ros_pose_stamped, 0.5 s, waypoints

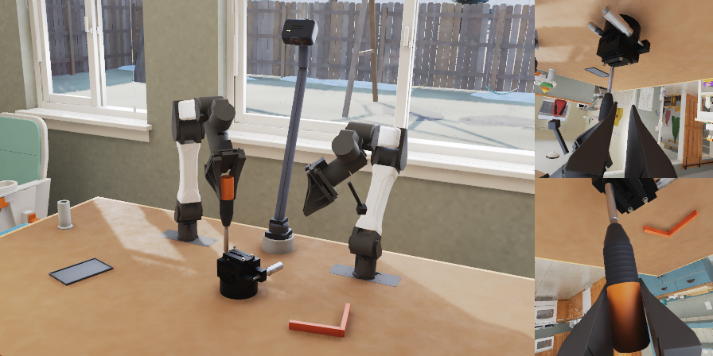R 322 -10 268, 45 50 -73, -74 67 0, 36. L 248 187 235, 36 -71 -60, 89 45 0, 17. Camera 1555 667 728, -87 -40 -28, -42 91 2
right_pose: {position: {x: 0.3217, y: -0.0103, z: 0.2677}, orientation: {x: -0.376, y: 0.852, z: 0.149, w: 0.332}}
right_gripper: {position: 0.0359}
left_pose: {position: {x: 0.2480, y: 0.1869, z: 0.2353}, orientation: {x: 0.472, y: 0.761, z: -0.233, w: 0.380}}
left_gripper: {position: 0.0167}

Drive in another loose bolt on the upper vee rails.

right_pose: {position: {x: 0.3217, y: -0.0103, z: 0.2679}, orientation: {x: -0.376, y: 0.852, z: 0.149, w: 0.333}}
right_gripper: {position: 0.0259}
left_pose: {position: {x: 0.2480, y: 0.1871, z: 0.2351}, orientation: {x: 0.472, y: 0.761, z: -0.233, w: 0.380}}
